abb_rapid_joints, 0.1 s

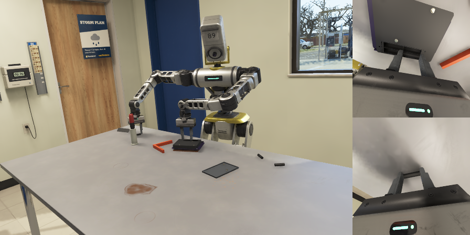R joints 75 105 -109 99 88 -56 -59, 227 -561 22, 0 0 -100, 79 -61 1, 43. L joints 70 -5 -97 94 70 -86 112, 293 -110 48, 0 -1 -100, 21 -98 0, 43. Torso joints 390. Base. Camera 1635 713 549, -81 -54 -23, -53 84 -9
T_ROB_R: MoveAbsJ [74.9,105.1,-109.4,98.9,88.3,-55.7,-58.9], vmax, fine, tool0;
T_ROB_R: g_MoveTo 42.9;
T_ROB_L: MoveAbsJ [70.1,-4.9,-96.7,93.6,70.0,-86.3,112.5], vmax, fine, tool0;
T_ROB_L: g_MoveTo 43.0;
Set_torso [389.8];
Set_base [0.0,0.0,0.0];

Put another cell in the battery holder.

T_ROB_R: MoveAbsJ [75.0,105.8,-108.4,99.6,88.2,-56.9,-59.0], vmax, fine, tool0;
T_ROB_R: g_MoveTo 35.1;
T_ROB_L: g_MoveTo 58.0;
Set_base [-0.2,0.0,0.0];
